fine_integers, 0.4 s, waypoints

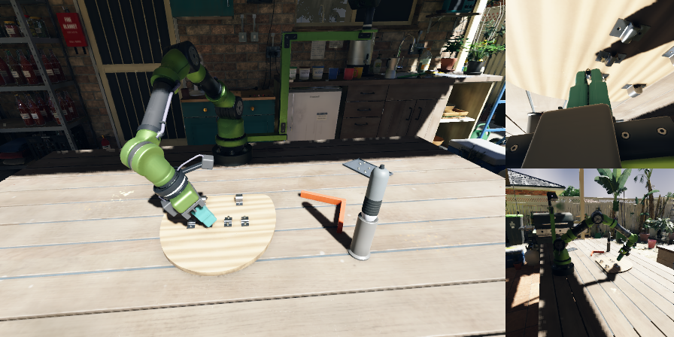R 455 -54 53, -20 44 -87, -90 -44 -1, 6. Camera 906 29 422, -88 5 -47, 7 100 -2
45524,-5387,5311,-23749,14831,6049,604

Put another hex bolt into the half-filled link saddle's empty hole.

42305,-5462,5267,-30040,7624,1805,362
